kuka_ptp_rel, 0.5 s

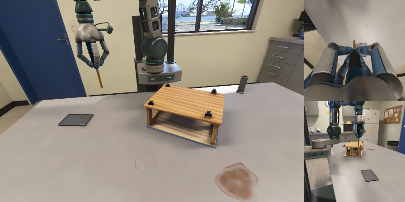R joints 3 59 0 102 0 77 2, 376 -297 292, 0 -1 -100, 42 -91 1, 17, tips 0 -18 155, 19 0 155, 0 18 155, -18 0 155. Torso joints 567. Base. Camera 1024 -125 448, -86 10 -51, 14 99 -4

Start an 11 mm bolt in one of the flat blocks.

PTP_REL {A1 -12.86, A2 5.10, A3 -14.69, A4 14.46, A5 0.25, A6 0.21, A7 -6.06}
GRIP(2.4)
